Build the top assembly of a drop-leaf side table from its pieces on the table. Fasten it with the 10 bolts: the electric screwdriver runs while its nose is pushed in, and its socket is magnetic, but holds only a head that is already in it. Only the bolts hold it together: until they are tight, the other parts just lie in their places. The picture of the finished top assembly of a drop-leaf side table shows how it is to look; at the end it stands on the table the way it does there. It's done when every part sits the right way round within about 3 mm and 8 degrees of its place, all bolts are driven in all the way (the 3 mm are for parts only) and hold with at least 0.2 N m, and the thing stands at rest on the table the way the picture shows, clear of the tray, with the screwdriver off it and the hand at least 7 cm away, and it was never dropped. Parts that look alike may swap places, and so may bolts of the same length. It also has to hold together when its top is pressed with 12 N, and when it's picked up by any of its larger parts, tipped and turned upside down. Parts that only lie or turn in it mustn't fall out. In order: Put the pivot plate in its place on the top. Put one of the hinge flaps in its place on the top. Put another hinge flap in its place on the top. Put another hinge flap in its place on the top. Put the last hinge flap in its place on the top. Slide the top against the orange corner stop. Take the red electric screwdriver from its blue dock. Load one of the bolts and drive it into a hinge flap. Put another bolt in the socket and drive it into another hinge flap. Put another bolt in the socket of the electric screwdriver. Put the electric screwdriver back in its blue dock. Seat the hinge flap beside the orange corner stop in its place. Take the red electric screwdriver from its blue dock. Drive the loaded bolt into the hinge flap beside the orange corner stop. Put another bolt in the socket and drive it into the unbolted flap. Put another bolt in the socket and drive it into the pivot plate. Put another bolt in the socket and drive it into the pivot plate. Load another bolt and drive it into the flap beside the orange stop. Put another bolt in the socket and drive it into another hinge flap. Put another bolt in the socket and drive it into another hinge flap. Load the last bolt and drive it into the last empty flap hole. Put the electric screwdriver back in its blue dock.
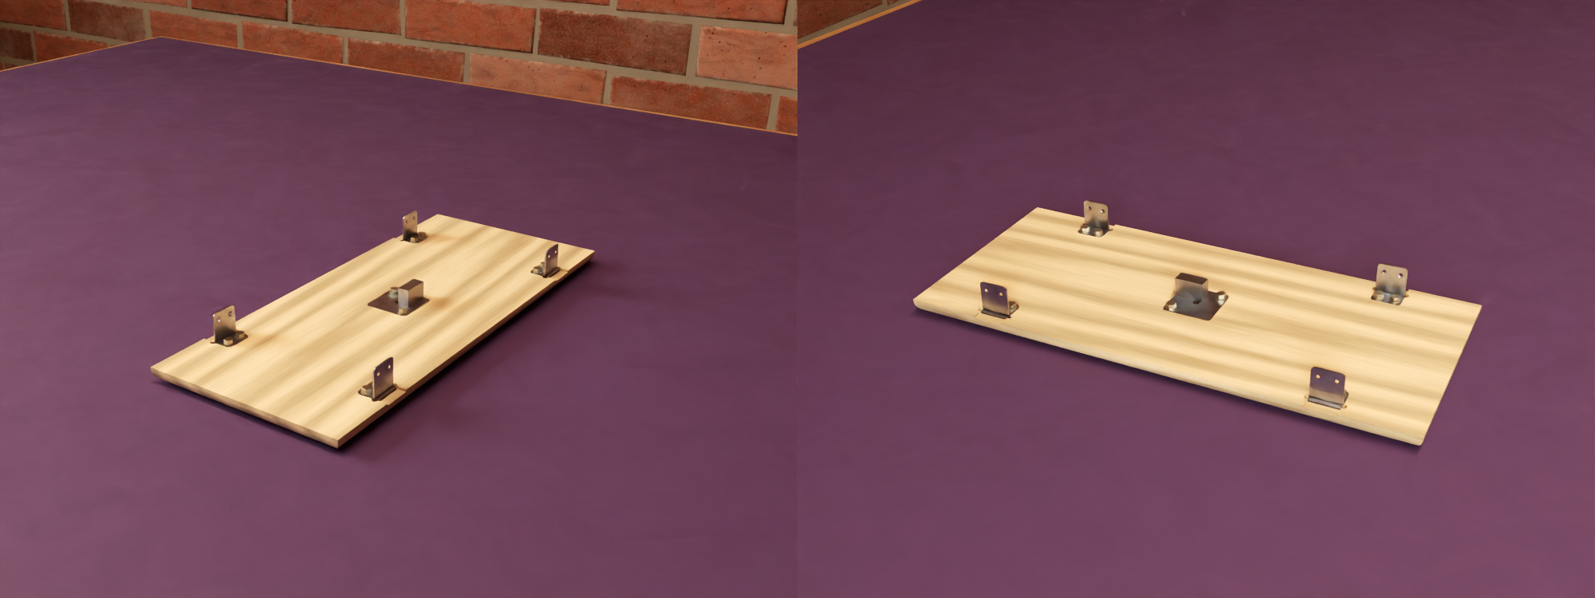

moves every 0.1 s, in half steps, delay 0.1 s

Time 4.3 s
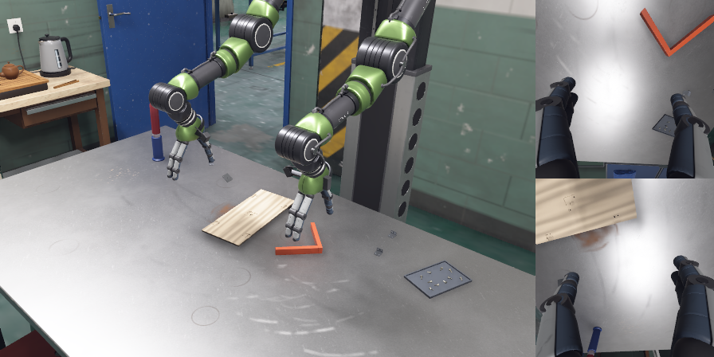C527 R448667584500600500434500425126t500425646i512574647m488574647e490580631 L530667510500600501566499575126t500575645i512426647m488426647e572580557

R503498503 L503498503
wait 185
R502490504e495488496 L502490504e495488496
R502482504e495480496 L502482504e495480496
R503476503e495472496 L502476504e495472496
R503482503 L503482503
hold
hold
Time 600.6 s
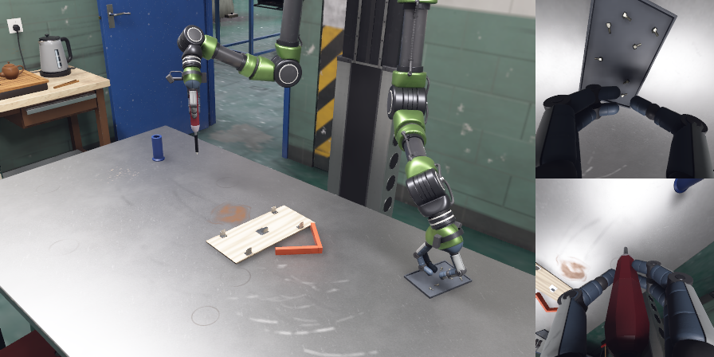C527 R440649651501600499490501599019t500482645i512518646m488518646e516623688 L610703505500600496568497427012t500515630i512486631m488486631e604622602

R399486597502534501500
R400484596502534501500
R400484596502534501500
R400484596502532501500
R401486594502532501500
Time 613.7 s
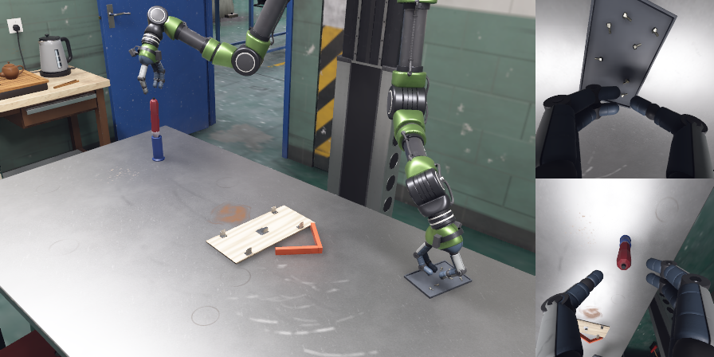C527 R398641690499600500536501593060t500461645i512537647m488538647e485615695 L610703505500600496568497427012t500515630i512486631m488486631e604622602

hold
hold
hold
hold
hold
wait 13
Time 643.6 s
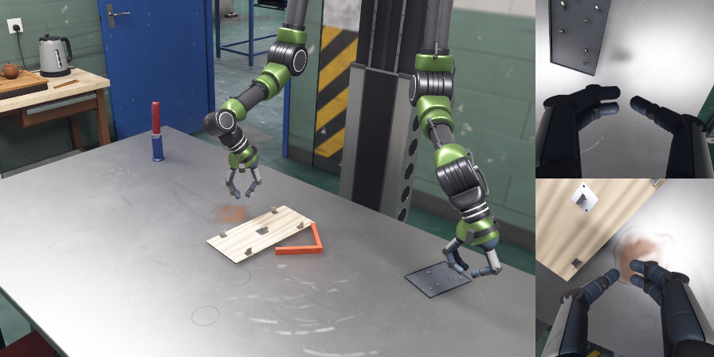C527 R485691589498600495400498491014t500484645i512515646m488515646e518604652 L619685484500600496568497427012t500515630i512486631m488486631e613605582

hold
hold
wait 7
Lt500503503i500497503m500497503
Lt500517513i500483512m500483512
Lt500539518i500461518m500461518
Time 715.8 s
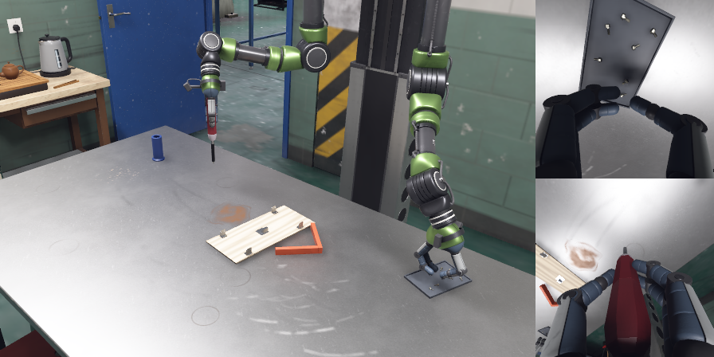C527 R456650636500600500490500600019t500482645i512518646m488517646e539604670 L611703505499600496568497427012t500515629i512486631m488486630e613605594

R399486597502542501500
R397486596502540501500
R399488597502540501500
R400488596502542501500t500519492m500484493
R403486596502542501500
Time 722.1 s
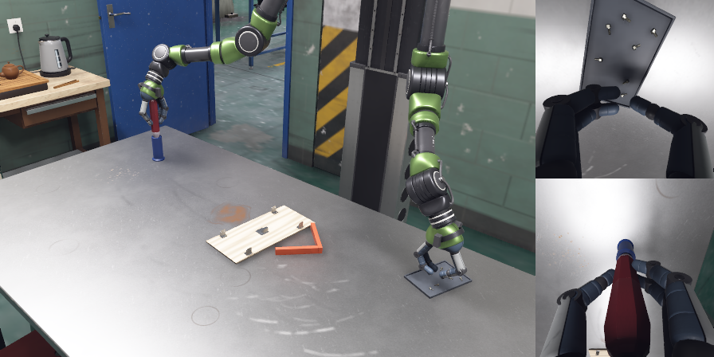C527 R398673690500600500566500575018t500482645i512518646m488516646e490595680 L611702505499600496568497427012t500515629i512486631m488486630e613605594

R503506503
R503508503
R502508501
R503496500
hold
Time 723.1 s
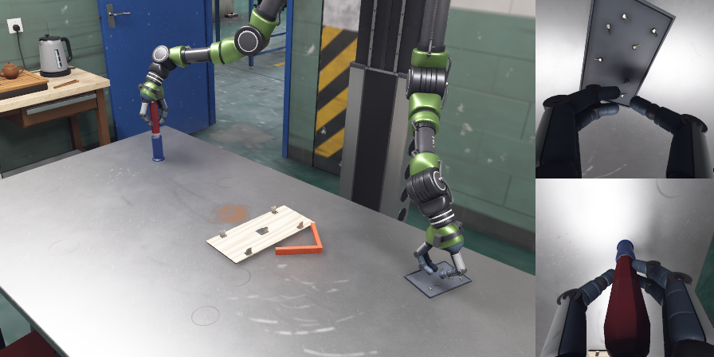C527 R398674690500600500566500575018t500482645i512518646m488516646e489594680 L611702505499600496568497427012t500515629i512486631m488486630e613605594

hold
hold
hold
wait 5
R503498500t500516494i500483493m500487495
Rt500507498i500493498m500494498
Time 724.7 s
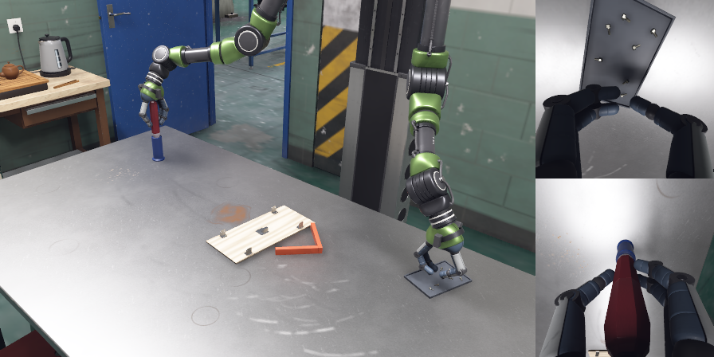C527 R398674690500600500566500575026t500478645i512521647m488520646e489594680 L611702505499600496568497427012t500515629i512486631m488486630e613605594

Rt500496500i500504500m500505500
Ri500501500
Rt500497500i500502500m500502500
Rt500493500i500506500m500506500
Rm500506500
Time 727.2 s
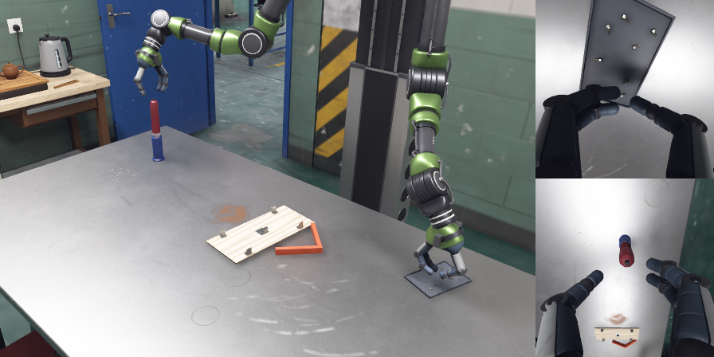C527 R398643690500600501566500575059t500461645i512538647m488538646e493596679 L611702505499600496568497427012t500515629i512486631m488486630e613605594

R502498501
hold
hold
hold
hold
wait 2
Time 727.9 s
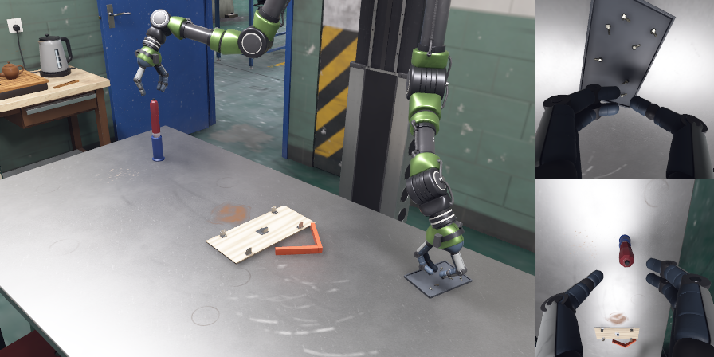C527 R398643690500600500566500575059t500461645i512538647m488538646e492596680 L611702505499600496568497427012t500515629i512486631m488486630e613605594

hold
hold
hold
hold
hold
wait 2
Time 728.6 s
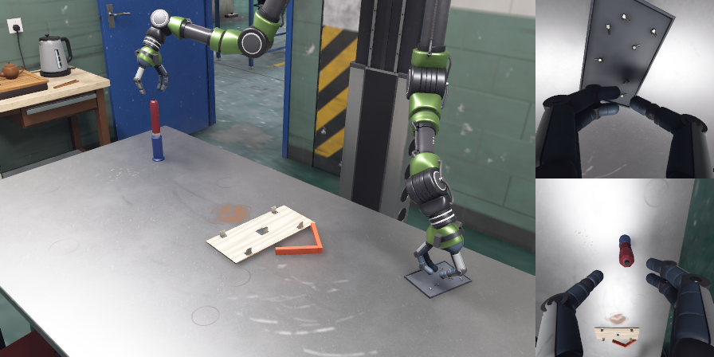C527 R398643690500600500566500575059t500461645i512538647m488538646e492596680 L611702505499600496568497427012t500515629i512486631m488486630e613605594

hold
hold
hold
hold
hold
hold
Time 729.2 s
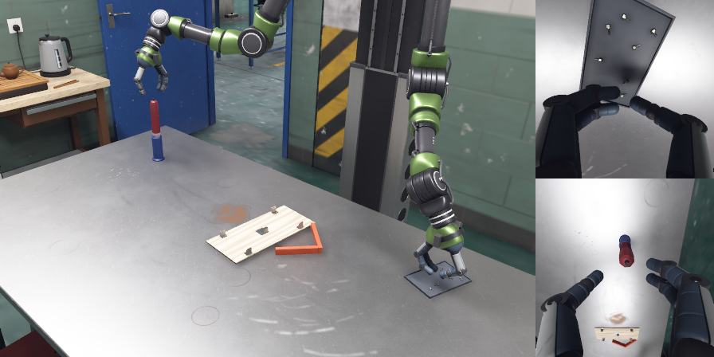C527 R398643690500600500566500575059t500461645i512538647m488538646e492596679 L611702505499600496568497427012t500515629i512486631m488486630e613605594

hold
hold
hold
hold
hold
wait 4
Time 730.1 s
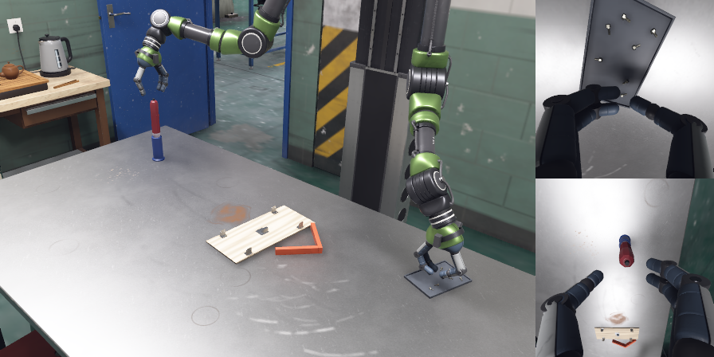C527 R398643690500600500566500575059t500461645i512538647m488538646e492596680 L611702505499600496568497427012t500515629i512486631m488486630e613605594

hold
hold
hold
hold
hold
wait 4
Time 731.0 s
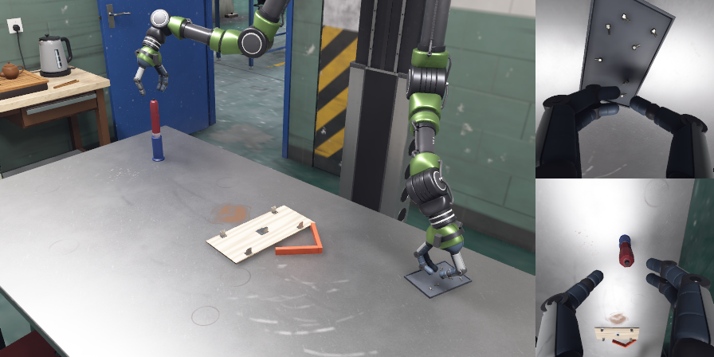C527 R398643690500600500566500575059t500461645i512538647m488538646e492596680 L611702505499600496568497427012t500515629i512486631m488486630e613605594

hold
hold
hold
hold
hold
hold
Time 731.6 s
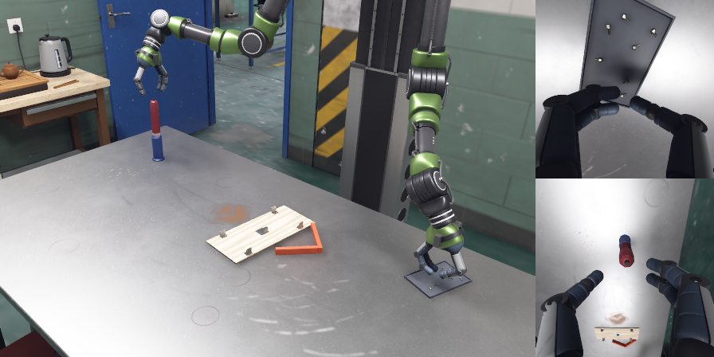C527 R398643690500600500566500575059t500461645i512538647m488538646e492596680 L611702505499600496568497427012t500515629i512486631m488486630e613605594

hold
hold
hold
hold
hold
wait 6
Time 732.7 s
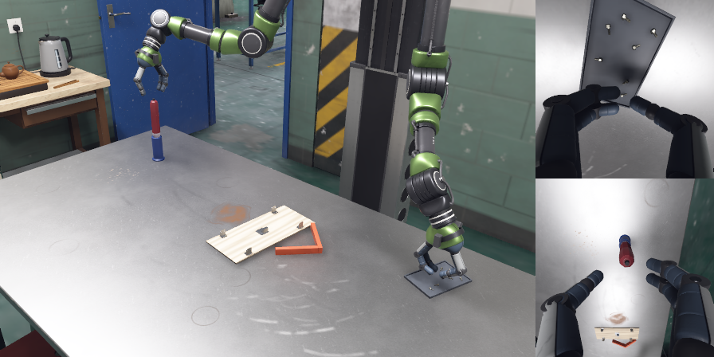C527 R398643690500600500566500575059t500461645i512538647m488538646e492596680 L611702505499600496568497427012t500515629i512486631m488486630e613605594

hold
hold
hold
hold
hold
hold
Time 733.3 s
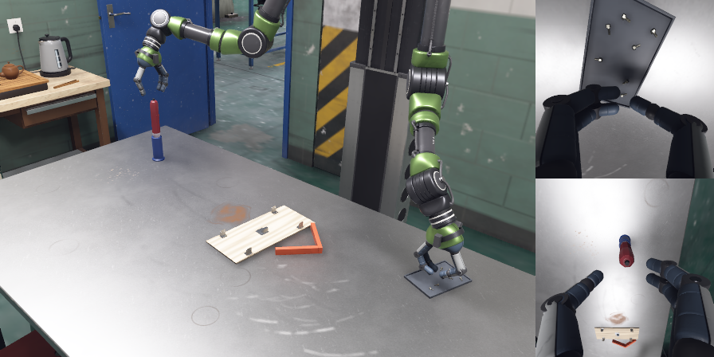C527 R398643690500600500566500575059t500461645i512538647m488538646e492596680 L611702505499600496568497427012t500515629i512486631m488486630e613605594

hold
hold
hold
hold
hold
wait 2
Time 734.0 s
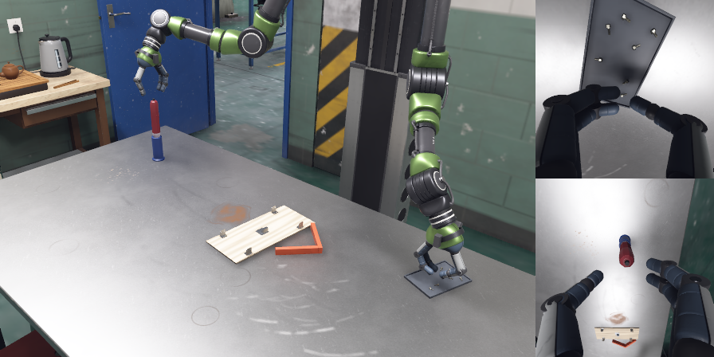C527 R398643690500600500566500575059t500461645i512538647m488538646e492596680 L611702505499600496568497427012t500515629i512486631m488486630e613605594

R502496501500502500500t500505500i500496500m500496500
Rt500512498i500491499m500491499
R502500501t500518497i500486498m500486498
R502506501t500498500i500501500m500501500
R502514501498500499500t500492502i500505501m500505501
R502518501
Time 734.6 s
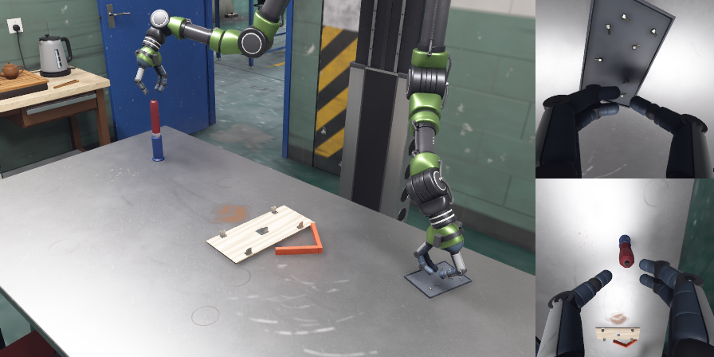C527 R398643690500600500566500575042t500471644i512530646m488530646e492596680 L611702505499600496568497427012t500515629i512486631m488486630e613605594

R503514500
R503508500
hold
hold
hold
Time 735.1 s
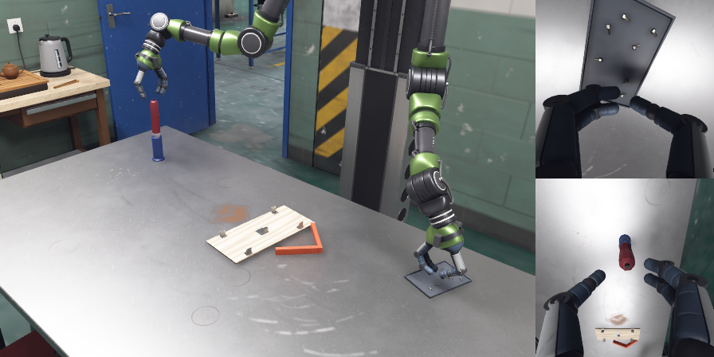C527 R398646690500600500566500575053t500464646i512535647m488535647e492596680 L611702505499600496568497427012t500515629i512486631m488486630e613605594

hold
hold
hold
hold
hold
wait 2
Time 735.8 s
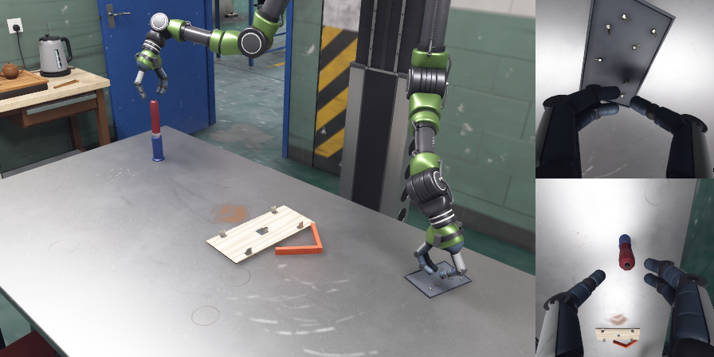C527 R398646690501600500566500575053t500464646i512535647m488535647e492596680 L611702505499600496568497427012t500515629i512486631m488486630e613605594

hold
hold
hold
hold
hold
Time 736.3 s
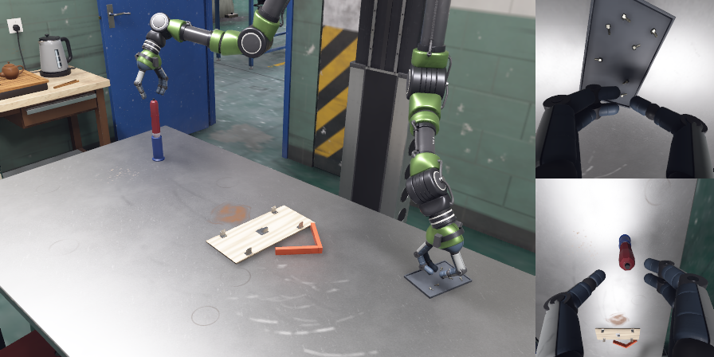C527 R398646690501600500566500575053t500464646i512535647m488535647e492596680 L611702505499600496568497427012t500515629i512486631m488486630e613605594

hold
hold
hold
hold
hold
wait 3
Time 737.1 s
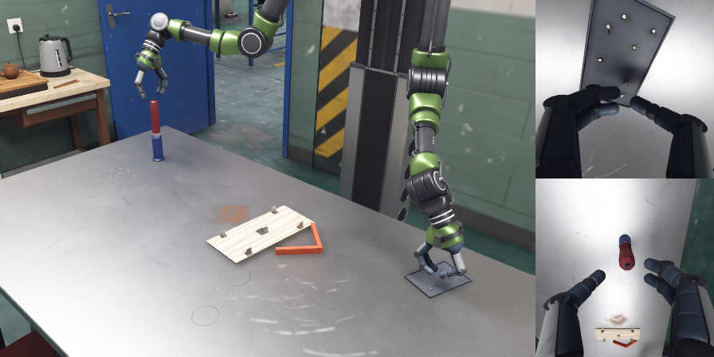C527 R398646690501600500566500575053t500464646i512535647m488535647e492596680 L611702505499600496568497427012t500515629i512486631m488486630e613605594

hold
hold
hold
hold
hold
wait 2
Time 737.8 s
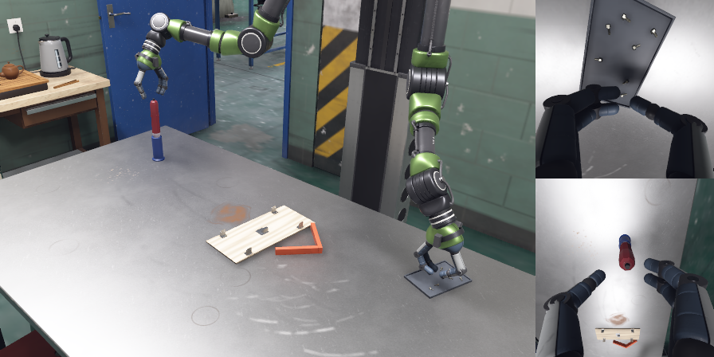C527 R398646690501600500566500575053t500464646i512535647m488535647e492596680 L611702505499600496568497427012t500515629i512486631m488486630e613605594

hold
hold
hold
hold
hold
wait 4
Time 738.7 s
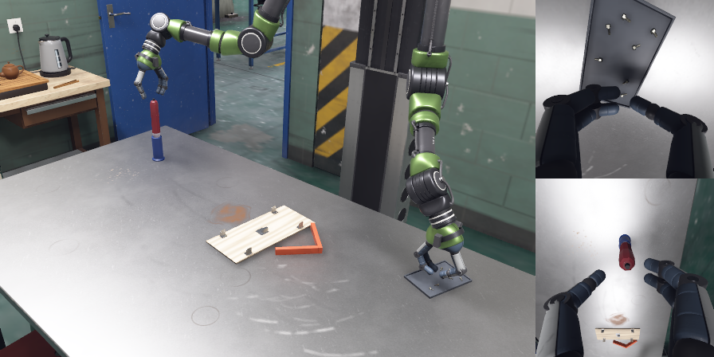C527 R398646690501600500566500575053t500464646i512535647m488535647e492596680 L611702505499600496568497427012t500515629i512486631m488486630e613605594

hold
R503502500
R504512501499500502500
R504528501
R505544504
R503558503497498503500
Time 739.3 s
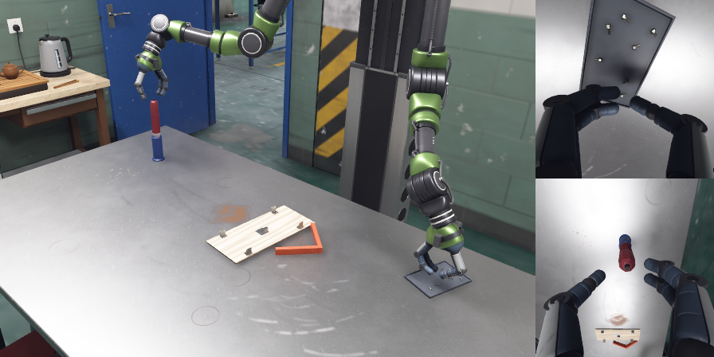C527 R398648690500600499566500575053t500464646i512535647m488535647e492596680 L611702505499600496568497427012t500515629i512486631m488486630e613605594

R504570501
R504580501
R506586500
R506584500
R504576498
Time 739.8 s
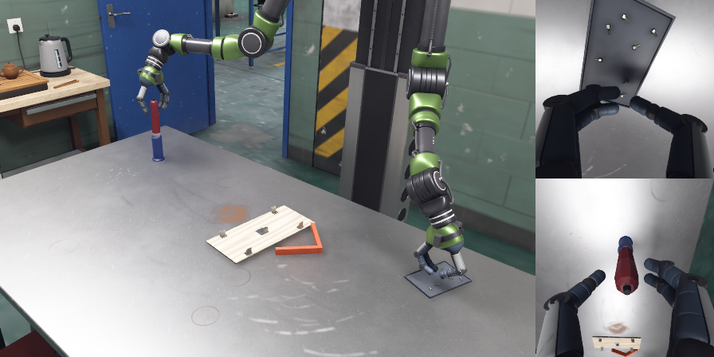C527 R398662690499600498566502575053t500464646i512535647m488535647e492596680 L611702505499600496568497427012t500515629i512486631m488486630e613605594

R503558497
R501534498
hold
hold
hold
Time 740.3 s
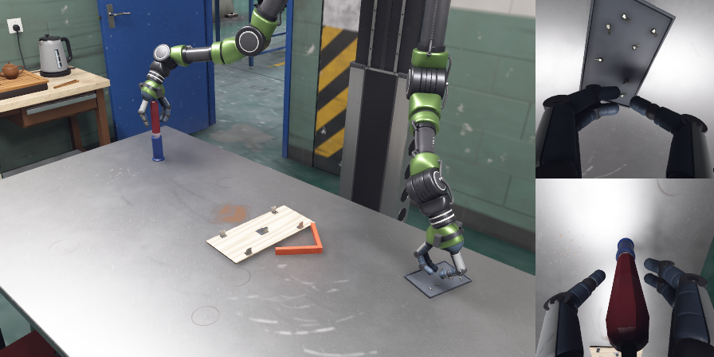C527 R398673690499600498566502575053t500464646i512535647m488535647e490595681 L611702505499600496568497427012t500515629i512486631m488486630e613605594

hold
hold
R503498500
hold
hold
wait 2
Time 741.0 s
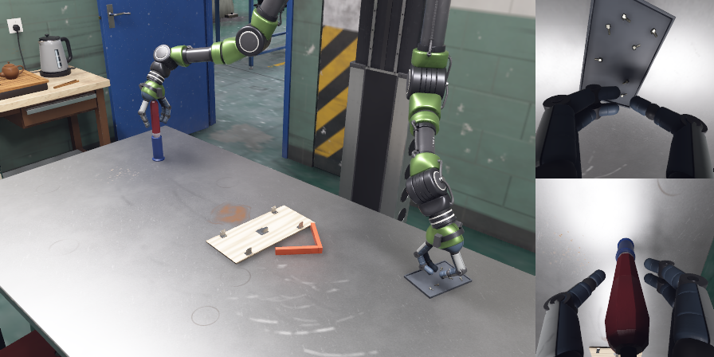C527 R398673690499600498566502575053t500464646i512535647m488535647e490595681 L611702505499600496568497427012t500515629i512486631m488486630e613605594

hold
hold
hold
hold
hold
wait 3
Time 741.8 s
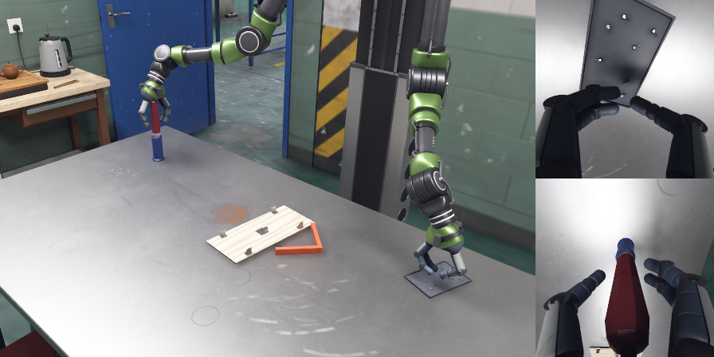C527 R398673690499600498566502575053t500464646i512535647m488535647e490595681 L611702505499600496568497427012t500515629i512486631m488486630e613605594

hold
hold
hold
hold
hold
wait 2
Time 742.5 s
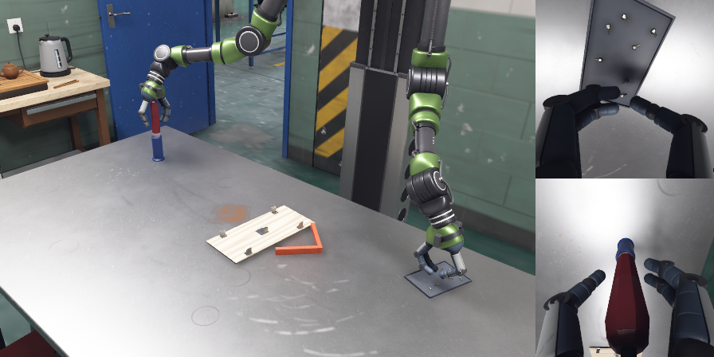C527 R398673690499600498566502575053t500464646i512535647m488535647e490595681 L611702505499600496568497427012t500515629i512486631m488486630e613605594

hold
hold
hold
hold
hold
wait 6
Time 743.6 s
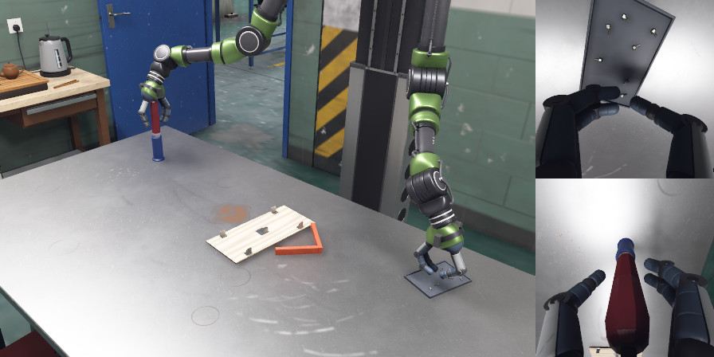C527 R398673690499600498566502575053t500464646i512535647m488535647e490595681 L611702505499600496568497427012t500515629i512486631m488486630e613605594

hold
hold
hold
hold
hold
R502498501
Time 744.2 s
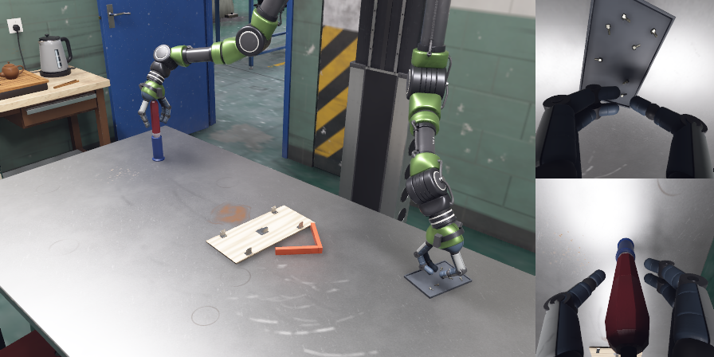C527 R398673690499600498566502575053t500464646i512535647m488535647e490595681 L611702505499600496568497427012t500515629i512486631m488486630e613605594

R500498503
R499500504500498500500
R500504503
R502508501
R503510500
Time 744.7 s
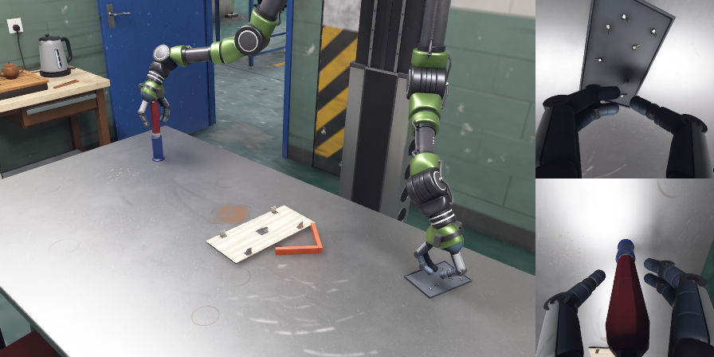C527 R398674690499600498565502576053t500464646i512535647m488535647e489594681 L611702505499600496568497427012t500515629i512486631m488486630e613605594

R502508501
R503498500
R503496500
hold
hold
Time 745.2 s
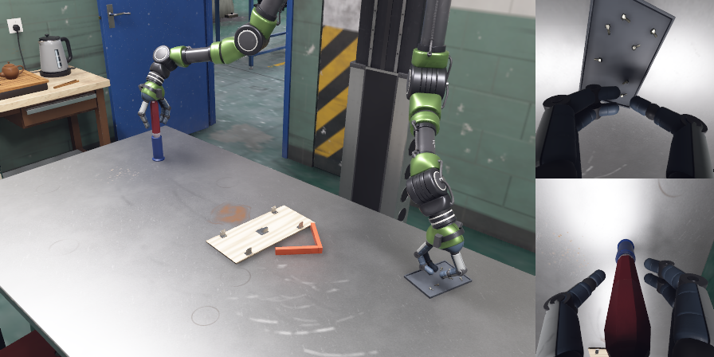C527 R398674690499600498565502576053t500464646i512535647m488535647e489594681 L611703505499600496568497427012t500515629i512486631m488486630e613605594

hold
hold
hold
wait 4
Rt500508500i500492500m500493500
Rt500512500i500488500m500488500
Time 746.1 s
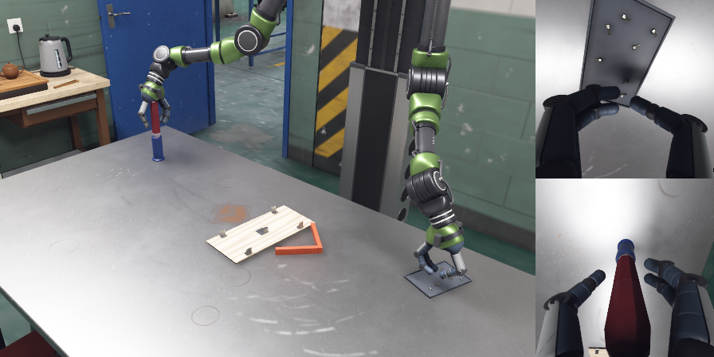C527 R398674690499600498565502576053t500464646i512534647m488534647e489594681 L611702505499600496568497427012t500515629i512486631m488486630e613605594

Rt500512500i500488500m500488500
Rt500513500i500488500m500488500
Rt500512500i500488500m500488500
Rt500505498i500496499m500496499
Rt500510495i500491496m500493497
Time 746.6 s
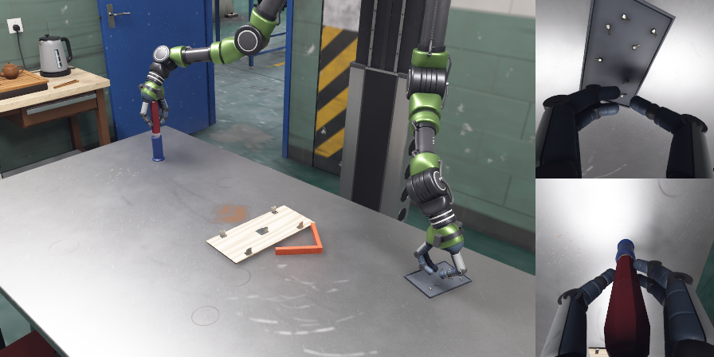C527 R398674690499600498565502576022t500481646i512520648m488519647e489594681 L611702505499600496568497427012t500515629i512486631m488486630e613605594

Rt500518491i500485493m500487494
Rt500520490i500483493m500485494
Rt500521491i500483494m500484494
hold
Rt500520492
hold
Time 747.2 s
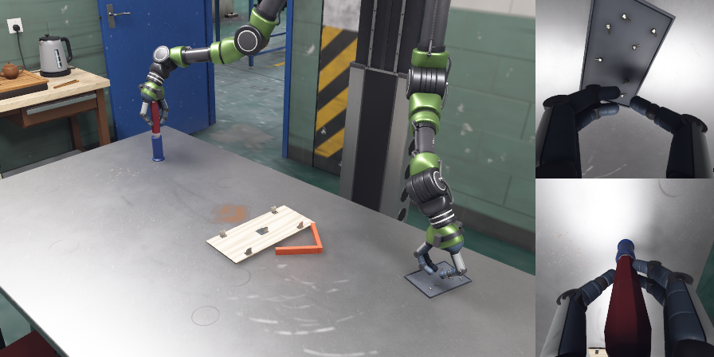C527 R398674690499600498565502576019t500482644i512519646m488518646e489594681 L611702505499600496568497427012t500515629i512486631m488486630e613605594

hold
hold
hold
hold
hold
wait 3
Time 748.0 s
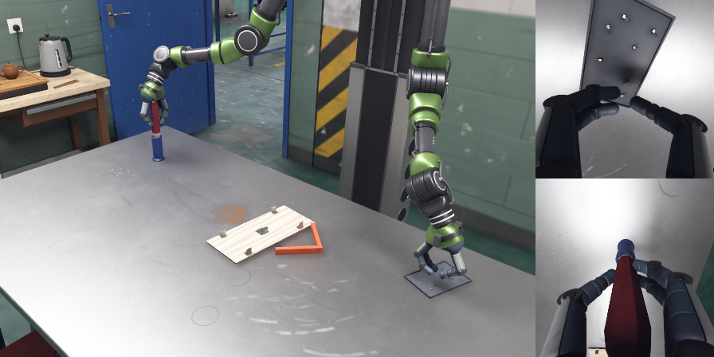C527 R398674690499600498565502576019t500482645i512519646m488518646e489594681 L611702505499600496568497427012t500515629i512486631m488486630e613605594

hold
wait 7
R502496501i500483493
R502482501
R503464503
R503442503
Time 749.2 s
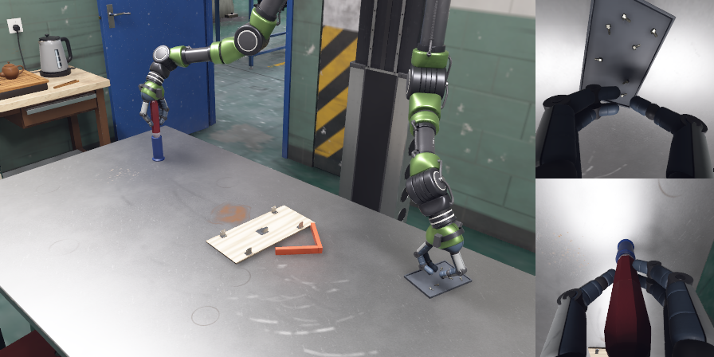C527 R398673690499600498565502576019t500482645i512519646m488518646e489594681 L611702505499600496568497427012t500515629i512486631m488486630e613605594

R503424503
R503410503
R502402501
R503404503
R504410501
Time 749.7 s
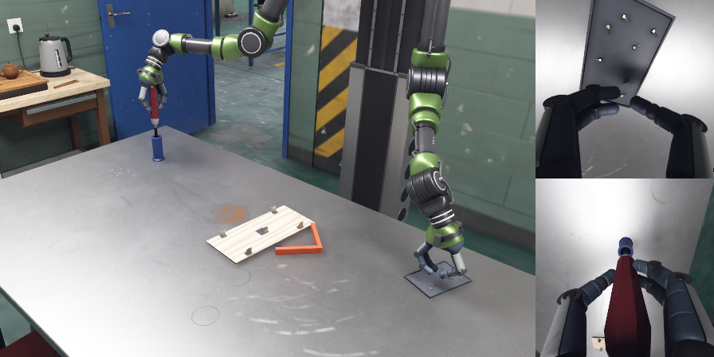C527 R398658691499600498565502576019t500482645i512519646m488518646e492596680 L611702505499600496568497427012t500515629i512486631m488486630e613605594

R504420501
R504432501
R503454500
R503474500
hold
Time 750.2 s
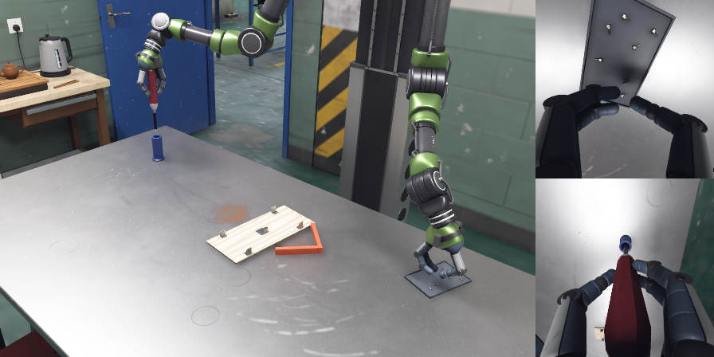C527 R398645691499600498565502576019t500482645i512519646m488518646e492596680 L611702505499600496568497427012t500515629i512486631m488486630e613605594

hold
R503494500
hold
hold
Ri500482493
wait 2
